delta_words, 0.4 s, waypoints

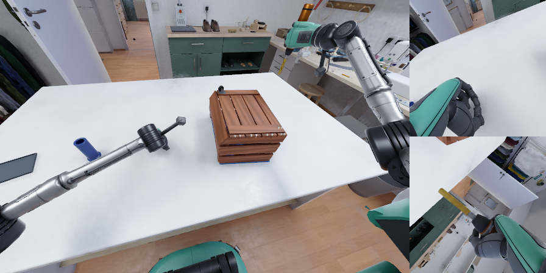R 370 131 689, 27 12 96, -96 14 25, 0, tips 34 64 102, 20 39 66, 5 38 66, -9 34 62, -22 32 59. L -150 472 370, 18 97 14, 60 0 -80, 0, tips 18 -39 106, 19 -52 108, 7 -45 65, -10 -43 57, -22 -41 52. Base. Head -14 37. Camera 1243, 3 74 67, 100 -4 0

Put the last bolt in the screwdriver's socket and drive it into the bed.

R right 0 tipnear 1t500500500i501507491m500510493r499510492l500509489 L left 40 down 4 near 63 ccw 19t501496498i500504497m500500500r500500500l501500500 B500500500
